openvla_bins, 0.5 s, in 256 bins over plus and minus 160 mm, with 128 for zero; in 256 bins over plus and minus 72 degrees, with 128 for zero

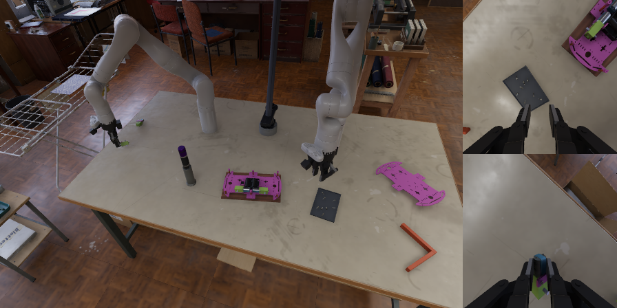R -604 -64 1388, 3 73 68, -37 -63 69, 19. L 337 74 1010, 9 72 69, -51 -56 65, 29. Camera 1712, -8 -72 -69

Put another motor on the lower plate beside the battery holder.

128 126 126 129 129 129 26 128 128 128 128 128 128 88
